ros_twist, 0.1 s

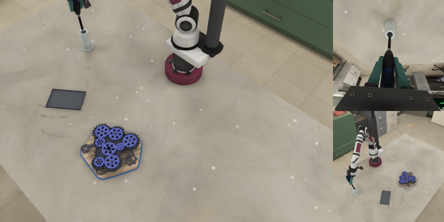R 200 -443 227, -11 -45 -88, 97 -25 1, 30. Camera 731 574 1024, -42 -39 -82, -68 73 0

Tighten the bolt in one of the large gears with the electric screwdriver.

twist: {linear: {x: 0.000, y: 0.005, z: 0.012}, angular: {x: 0.00, y: 0.00, z: 0.00}}
gripper: {position: 0.020}
